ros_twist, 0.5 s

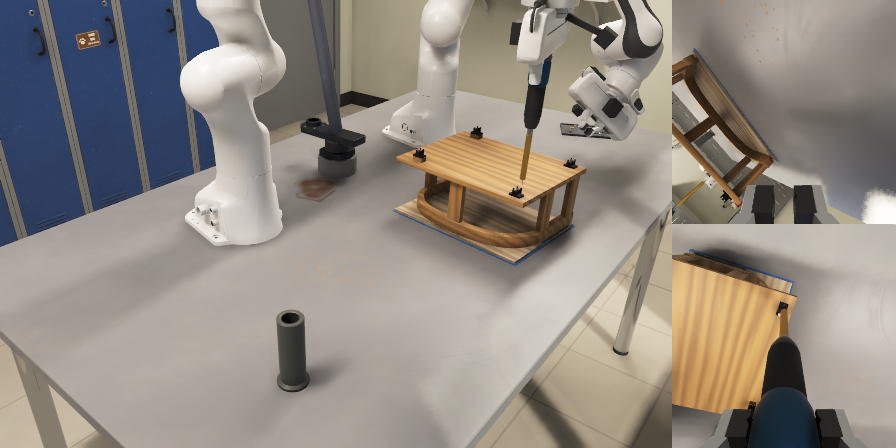R 540 -107 363, 1 0 -100, 18 -98 0, 34. L 468 432 107, -19 -72 -67, 58 46 -66, 10. Camera 939 -1093 620, -58 67 -47, 76 65 0

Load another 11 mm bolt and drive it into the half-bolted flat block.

right_twist: {linear: {x: 0.000, y: 0.000, z: 0.000}, angular: {x: 0.00, y: 0.00, z: 0.00}}
right_gripper: {position: 0.000}
left_twist: {linear: {x: -0.039, y: 0.170, z: -0.039}, angular: {x: 0.25, y: -0.98, z: -1.10}}
left_gripper: {position: 0.010}
